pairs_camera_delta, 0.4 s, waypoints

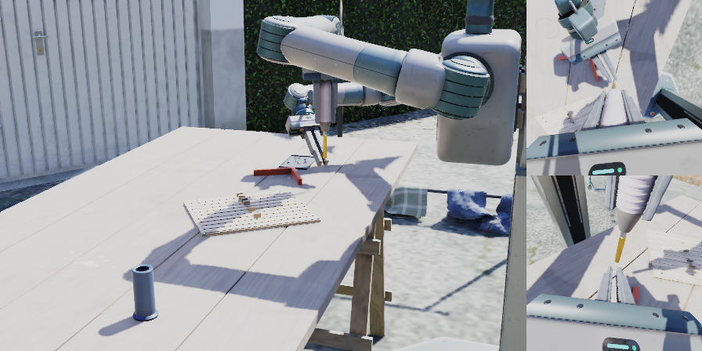R 178 -45 2015, 27 80 -54, -94 11 -32, 10. L 181 -166 1953, 2 96 29, 100 -4 4, 35. Base. Camera 618, -2 -96 -29

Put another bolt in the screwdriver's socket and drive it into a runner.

R: position x=-13 y=-12 z=+70 rotation rx=+14.1 ry=+2.7 rz=-0.4 grip=+3 | L: position x=-61 y=+9 z=-36 rotation rx=-0.2 ry=-4.8 rz=-1.4 grip=-35 | base forward=+0 left=+0 turn_left=+0.0
